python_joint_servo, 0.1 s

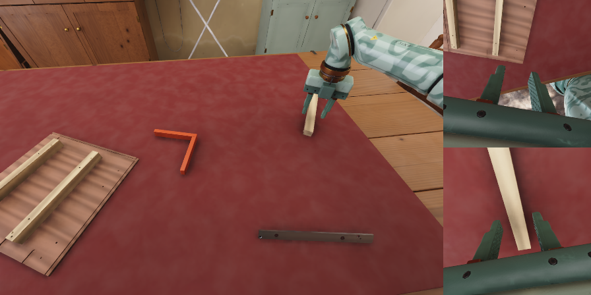R joints 103 43 -87 64 -127 107 16, 654 -361 803, 0 0 -100, -49 -87 0, 46. L joints 137 69 -84 124 -117 142 -24, 400 301 1017, 0 0 -100, -49 -87 0, 36. Torso joints 165. Base. Head -8 50. Camera 226 -10 1191, 64 -9 -77, -13 -99 0
right.servo_j([1.794, 0.753, -1.522, 1.110, -2.215, 1.864, 0.278])
right.gripper.move(0.046)
left.servo_j([2.383, 1.197, -1.467, 2.166, -2.048, 2.484, -0.423])
left.gripper.move(0.036)
torso.move(0.165)
base.move(0.000, 0.000, 0.000)
head.move(-0.133, 0.874)

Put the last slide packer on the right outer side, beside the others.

left.servo_j([2.378, 1.191, -1.464, 2.167, -2.046, 2.480, -0.413])
head.move(-0.131, 0.874)
